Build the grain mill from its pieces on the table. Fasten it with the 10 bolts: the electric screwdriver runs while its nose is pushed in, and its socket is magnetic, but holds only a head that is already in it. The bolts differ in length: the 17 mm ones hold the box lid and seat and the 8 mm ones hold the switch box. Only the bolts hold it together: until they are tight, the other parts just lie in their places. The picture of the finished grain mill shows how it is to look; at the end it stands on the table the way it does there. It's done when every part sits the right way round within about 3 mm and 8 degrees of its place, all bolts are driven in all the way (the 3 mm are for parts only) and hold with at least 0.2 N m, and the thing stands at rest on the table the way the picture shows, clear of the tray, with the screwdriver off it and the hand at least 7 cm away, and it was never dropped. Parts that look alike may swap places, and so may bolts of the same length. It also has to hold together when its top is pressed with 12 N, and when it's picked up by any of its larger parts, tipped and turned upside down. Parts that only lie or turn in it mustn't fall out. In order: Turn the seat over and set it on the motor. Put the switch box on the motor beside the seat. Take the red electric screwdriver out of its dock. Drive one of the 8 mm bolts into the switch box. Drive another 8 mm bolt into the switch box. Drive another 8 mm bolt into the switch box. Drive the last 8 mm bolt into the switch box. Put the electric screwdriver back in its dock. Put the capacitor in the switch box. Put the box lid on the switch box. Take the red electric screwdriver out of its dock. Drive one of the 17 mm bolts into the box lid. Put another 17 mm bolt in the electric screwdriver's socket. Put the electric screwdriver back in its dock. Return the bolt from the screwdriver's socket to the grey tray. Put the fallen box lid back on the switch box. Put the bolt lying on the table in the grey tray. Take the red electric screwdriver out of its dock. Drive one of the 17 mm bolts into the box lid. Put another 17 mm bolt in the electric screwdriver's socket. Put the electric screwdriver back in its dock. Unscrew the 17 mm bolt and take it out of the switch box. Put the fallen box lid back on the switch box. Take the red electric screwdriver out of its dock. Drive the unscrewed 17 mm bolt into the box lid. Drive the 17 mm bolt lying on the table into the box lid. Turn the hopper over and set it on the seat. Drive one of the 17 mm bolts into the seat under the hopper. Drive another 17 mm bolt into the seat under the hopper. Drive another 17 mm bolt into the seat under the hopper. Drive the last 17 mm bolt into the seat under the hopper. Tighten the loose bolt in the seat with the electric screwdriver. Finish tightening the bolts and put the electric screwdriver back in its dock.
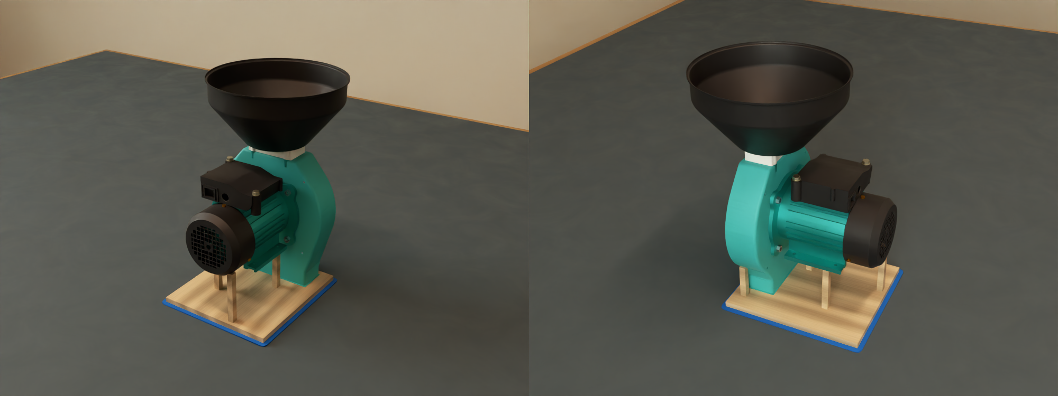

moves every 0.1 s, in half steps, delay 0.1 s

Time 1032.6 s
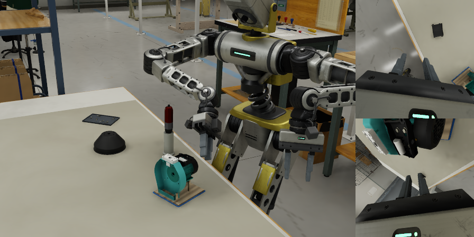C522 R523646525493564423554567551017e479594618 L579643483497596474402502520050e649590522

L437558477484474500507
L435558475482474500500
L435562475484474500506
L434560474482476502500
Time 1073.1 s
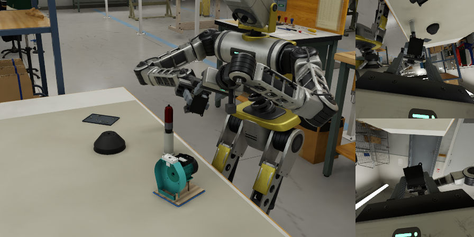C522 R517607539514507401593533516046e468614651 L522596532466558574407467483057e600599513

R498506498505500489500 L507512491490502503500
R498510496512500478500e494486499 L516522482481506506500
R496514496520500467500 L525532471471510507500
R493518495525502459500 L534542460463514508500
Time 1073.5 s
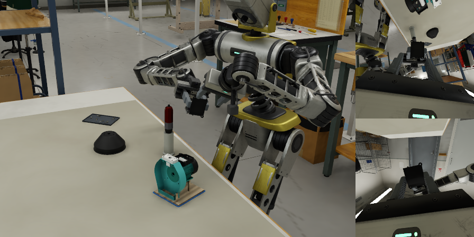C522 R517609538516514402597516518046e467611651 L526601527466566567408461493057e604599513

R491522495529504454500 L539550453457518509500
R493522495531506452500 L540554449455520507500
R493522495531510452500 L542554449452520506500
R491524495533512452500 L542552449452522504500
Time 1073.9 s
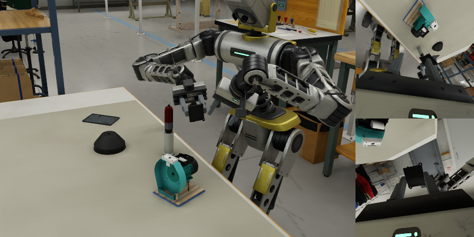C522 R515613537518527406597481513046e466609650 L533611518470582548411457517057e610599512

R494524497533512452500 L542550449454524501500
R492522497533516454500e501488488 L542552449456524499500
R494522497533518454500 L542550449455524497500
R494522497533518456500 L542548449455526495500
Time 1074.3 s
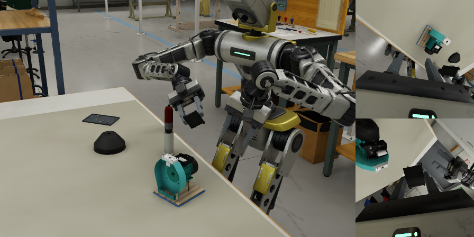C522 R513618536521543412584446494046e467607647 L543623506475594522417467546057e619599513

R492522497533520458500 L542548447457526493500
R492520497534524460500 L539544451461524491500
R494522497534526460500 L533536458467522492500
R492522497534526460500e505496477 L525526469475516493500
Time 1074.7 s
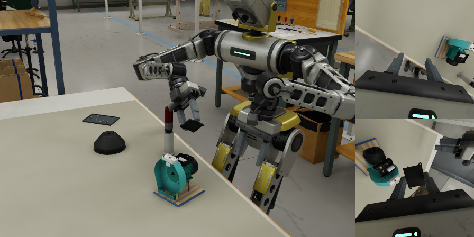C522 R512623536524557422558427464046e468607643 L552633495482598495428490569057e628599515

R492522497536528462500 L516516482483510494500e516494502
R492522497536530466500 L507508491492504497500
R492520497534532468500
R492520497534534468500 L500502500500500500500
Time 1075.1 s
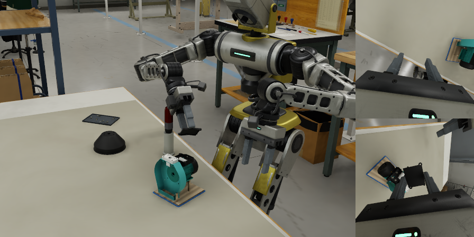C522 R510629535526571435521430432046e470606636 L554636492485598486432500574057e632598515

R492522497535536470500
R492522499535536472500
R492520499535538474500
R492520497535540476500
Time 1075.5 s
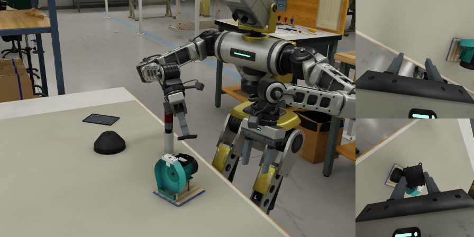C522 R508633535527580447489448416046e472606632 L554636492485598486433500574057e632598515

R492520497535540476500e515484470
R492520499536542478500
R492520499536542482500
R492520499533540486500
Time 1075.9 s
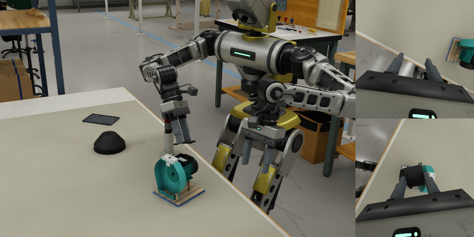C522 R506638534527589464450481415046e477603624 L554636492485598486433500574057e632598515

R494516499529536489500
R494512499521526491500
R496506498513516494500
R498504500508510497500
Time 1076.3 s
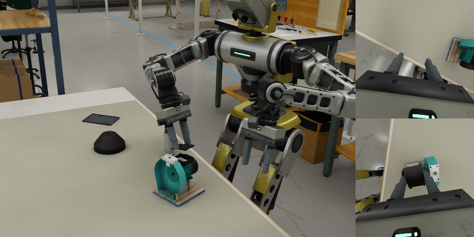C522 R505641534527593474433499426046e480602619 L554636492485598486432500574057e632598515

hold
R500500500
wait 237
R500504500502500502500
R500512500507500507500
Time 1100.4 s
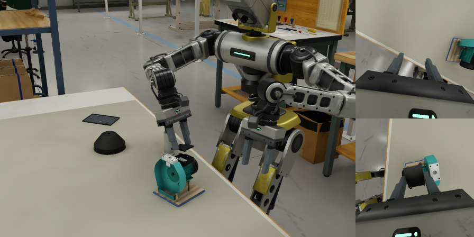C522 R505641534527593475431500427046e481602619 L554636492485598486433500574057e632598515

R500522500512500513500
R502528500516500516500
R500530502514500516500
R500522500507500509500
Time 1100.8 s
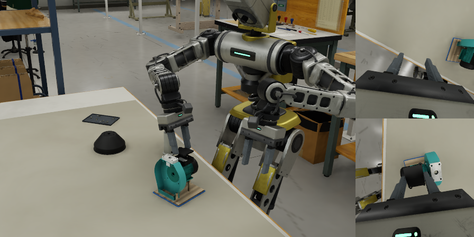C522 R505646534517597484431500427046e485600614 L554636492485598486432500574057e632598515

R500514500
R500508500
R500504500
R500502500
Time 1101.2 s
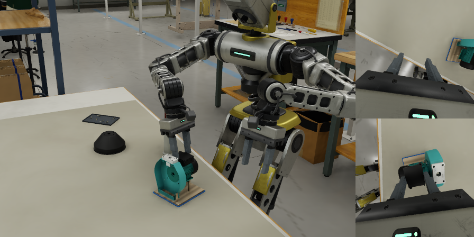C522 R505649534515598486431500427046e486601613 L554636492485598486433500574057e632598515

hold
hold
R500502500502500502500
hold
hold
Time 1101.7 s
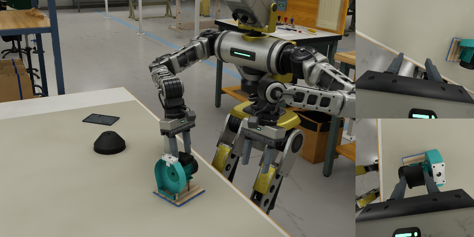C522 R505649534515598486431500427046e486601613 L554636492485598486432500574057e632598515

R500502500500500500500
hold
hold
hold
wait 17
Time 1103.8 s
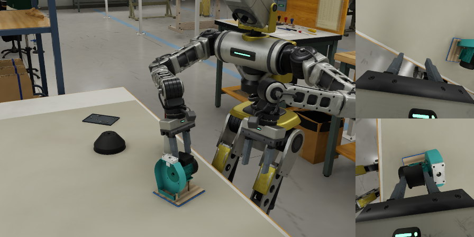C522 R505649534515598486431500427046e486601613 L554636492485598486432500574057e632598515

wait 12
R500502500500500500514
R500502500500500500509
hold
hold
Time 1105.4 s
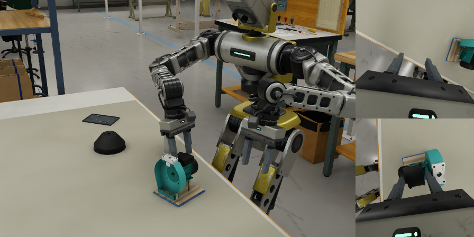C522 R505649534515598486431500427055e486601613 L554636492485598486432500574057e632598515

R500498500
R500496500
R498492500
R498488502
R498482502
